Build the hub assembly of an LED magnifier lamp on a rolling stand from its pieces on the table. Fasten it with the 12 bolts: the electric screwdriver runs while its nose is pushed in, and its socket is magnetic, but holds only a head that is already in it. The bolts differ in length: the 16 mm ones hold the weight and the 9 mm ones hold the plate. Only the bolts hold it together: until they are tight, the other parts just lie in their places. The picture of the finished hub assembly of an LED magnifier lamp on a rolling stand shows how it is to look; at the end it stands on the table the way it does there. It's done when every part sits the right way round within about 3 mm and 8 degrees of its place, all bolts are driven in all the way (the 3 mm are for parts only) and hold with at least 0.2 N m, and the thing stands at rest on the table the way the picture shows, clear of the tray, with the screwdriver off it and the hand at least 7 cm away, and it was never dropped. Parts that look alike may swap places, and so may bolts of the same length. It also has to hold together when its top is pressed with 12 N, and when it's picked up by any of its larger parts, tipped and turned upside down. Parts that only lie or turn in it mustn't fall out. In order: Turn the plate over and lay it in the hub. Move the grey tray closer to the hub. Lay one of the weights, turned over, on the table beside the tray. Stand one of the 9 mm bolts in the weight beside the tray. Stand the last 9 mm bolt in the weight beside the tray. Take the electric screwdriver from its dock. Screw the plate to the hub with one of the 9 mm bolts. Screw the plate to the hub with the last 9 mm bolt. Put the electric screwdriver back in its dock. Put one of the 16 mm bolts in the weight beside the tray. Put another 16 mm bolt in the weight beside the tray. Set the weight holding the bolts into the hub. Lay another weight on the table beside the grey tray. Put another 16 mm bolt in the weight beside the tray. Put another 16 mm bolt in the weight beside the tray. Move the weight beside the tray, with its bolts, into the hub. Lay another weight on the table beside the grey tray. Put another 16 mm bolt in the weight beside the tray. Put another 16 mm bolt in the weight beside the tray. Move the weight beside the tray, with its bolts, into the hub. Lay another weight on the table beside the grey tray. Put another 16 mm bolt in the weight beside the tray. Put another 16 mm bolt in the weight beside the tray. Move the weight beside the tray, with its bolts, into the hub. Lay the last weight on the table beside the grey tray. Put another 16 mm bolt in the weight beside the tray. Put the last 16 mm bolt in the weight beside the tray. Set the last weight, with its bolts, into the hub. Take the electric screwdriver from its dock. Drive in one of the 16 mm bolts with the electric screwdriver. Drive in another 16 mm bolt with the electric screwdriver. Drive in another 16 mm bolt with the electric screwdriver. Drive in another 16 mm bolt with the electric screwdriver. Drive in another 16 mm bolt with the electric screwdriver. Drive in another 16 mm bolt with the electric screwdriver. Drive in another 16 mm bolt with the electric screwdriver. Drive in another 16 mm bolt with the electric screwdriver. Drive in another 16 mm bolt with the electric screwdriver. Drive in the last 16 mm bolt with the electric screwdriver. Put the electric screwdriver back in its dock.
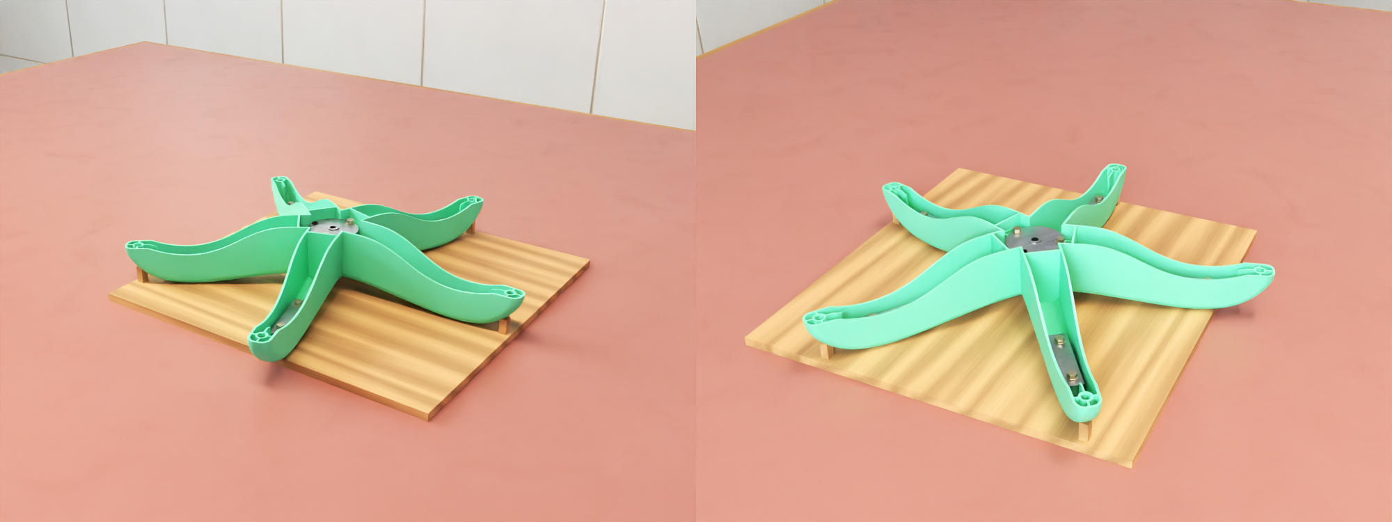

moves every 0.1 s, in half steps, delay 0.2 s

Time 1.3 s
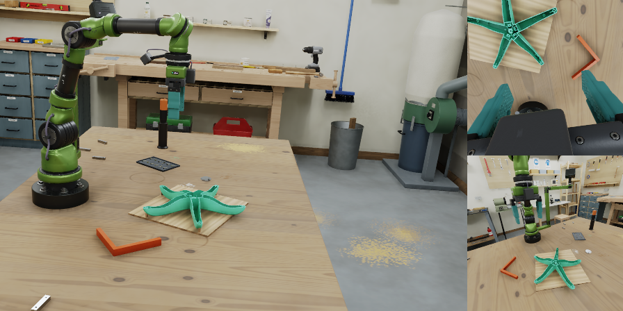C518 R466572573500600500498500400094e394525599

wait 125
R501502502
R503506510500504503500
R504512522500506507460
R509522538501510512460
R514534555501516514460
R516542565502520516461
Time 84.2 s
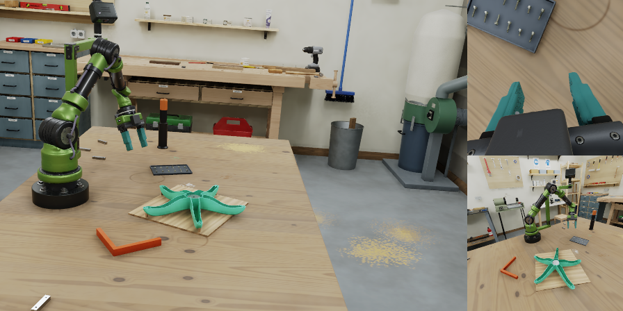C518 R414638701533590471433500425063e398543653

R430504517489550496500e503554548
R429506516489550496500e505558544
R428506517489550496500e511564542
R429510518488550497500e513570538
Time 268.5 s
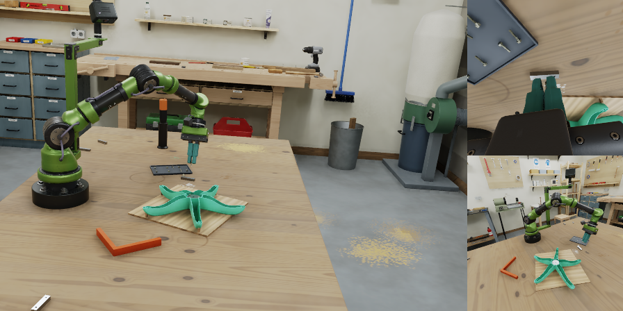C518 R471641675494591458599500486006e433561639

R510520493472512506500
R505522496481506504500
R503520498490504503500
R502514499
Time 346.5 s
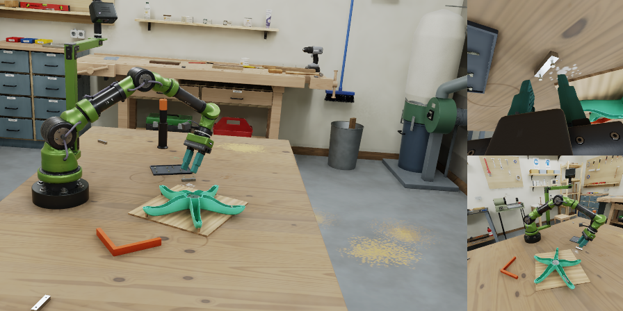C518 R469645665470588462579500438034e428561646

R512504503507546490500
R512504503507546490500
R513504500507542490500
R511504502506534491500
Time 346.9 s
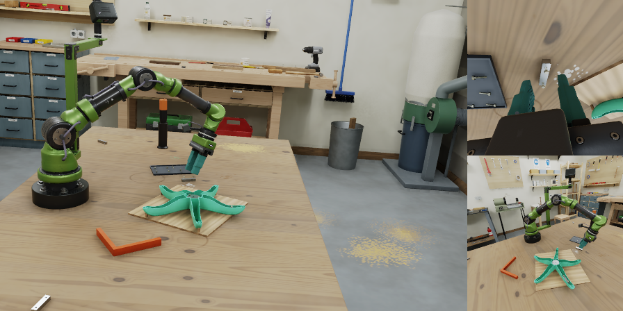C518 R472646665467593482547499412034e430559641

R508502501502524493500
R506500501502514496500
R503502500500506497500
hold
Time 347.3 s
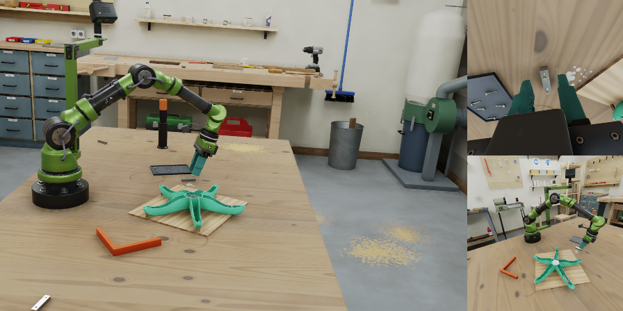C518 R474646666469595490530500405034e430557639

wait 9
R500500500500500500490
R499504498
R499510498
R500516500
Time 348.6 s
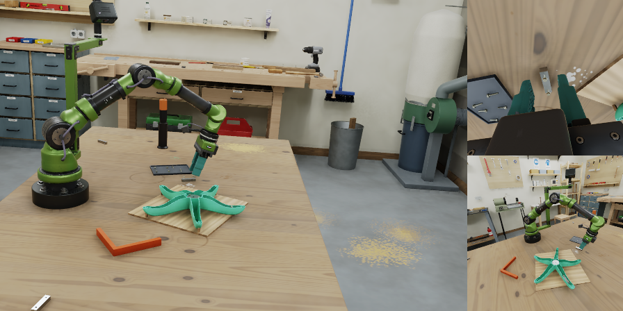C518 R474647666470595491528500404034e430557639

R501518502
R501518502
R500516500
R500512500
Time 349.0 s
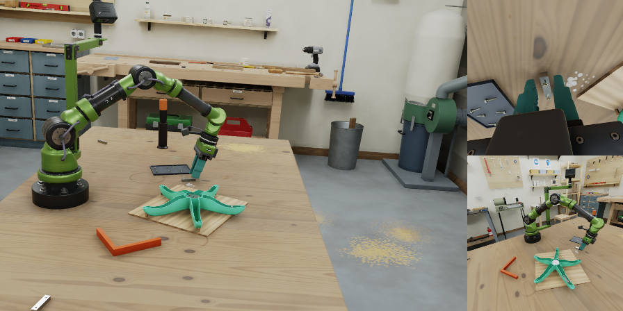C518 R474650666470595491528500404024e431559639

R500508500
hold
hold
R500500500
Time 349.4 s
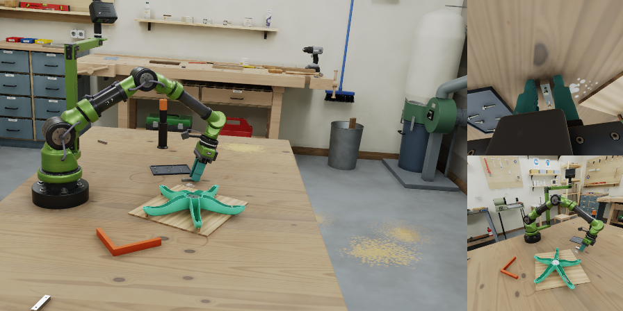C518 R474653666470595491528500404024e432560639

hold
hold
hold
R500500500500500500476
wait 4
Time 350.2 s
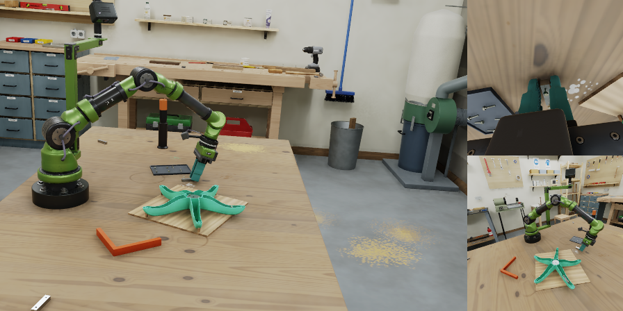C518 R474653666470595491528500404012e432560639

hold
hold
hold
hold
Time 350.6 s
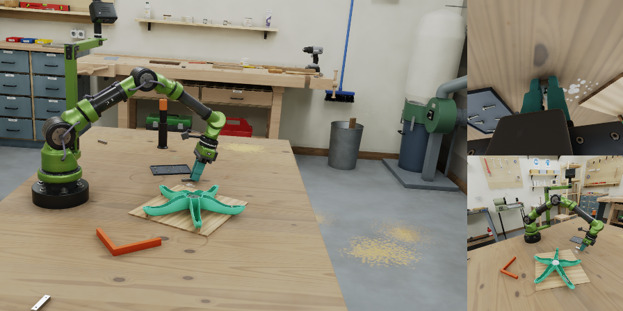C518 R474653666470595491528500404011e432560639

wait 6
R500496500
R500490500
R500480500
R500472500
R502462496500498500500
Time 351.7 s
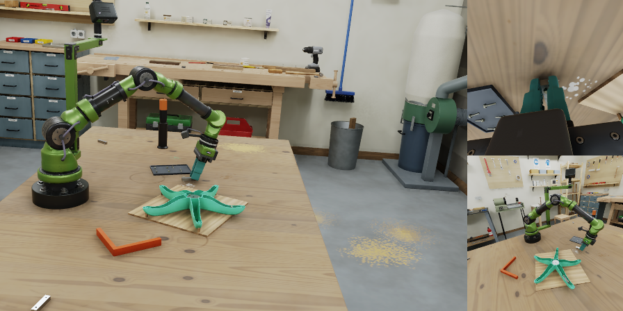C518 R474650666470595491528500404011e431558639

R503456490500496500500
R508458477500488497500
R511462462502482493500
R515466446504476492500
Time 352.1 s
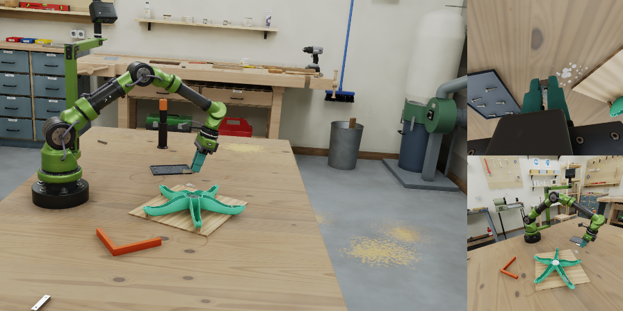C518 R475642664471595490531500405011e429555638

R518470437504470489500
R518474434506466488500
R520478433507466490500
R520482433506466491500
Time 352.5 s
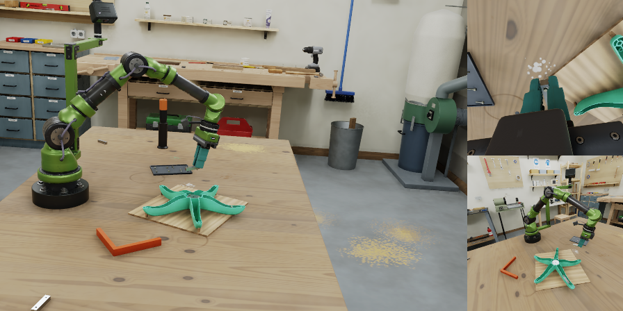C518 R478635652480597488550500413011e426547631

R520484433507466490500
R520486433508468491500
R520488433508468491500
R519492436508468491500
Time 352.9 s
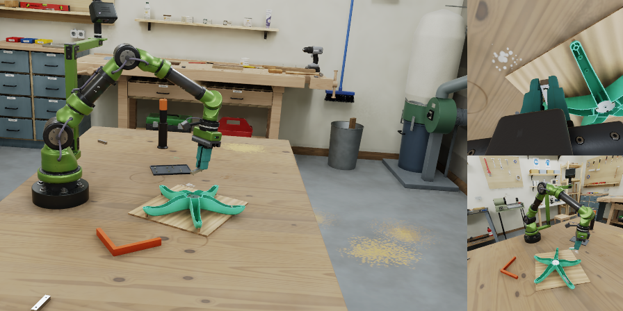C518 R483631637491599490571500429011e422541622

R518496437510468493500
R515502446509472496500
R512506459508478497500
R508508474505486496500
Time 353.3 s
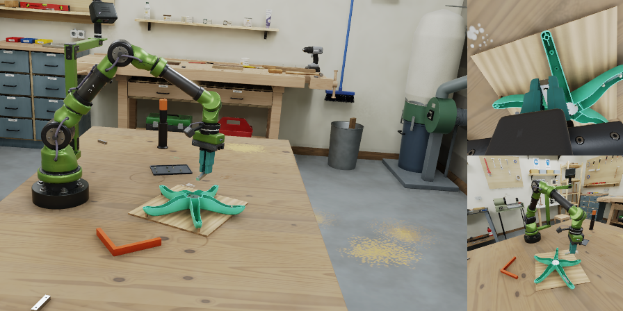C518 R487630621498600497587500451011e420537611

R504508485503492498500
R501506494
hold
R500500500
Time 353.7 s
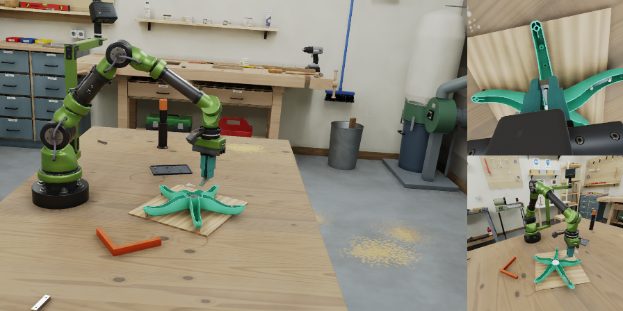C518 R488632617500600500590500457011e420537609

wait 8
R502504503
R504510509
R509518518
R512524526
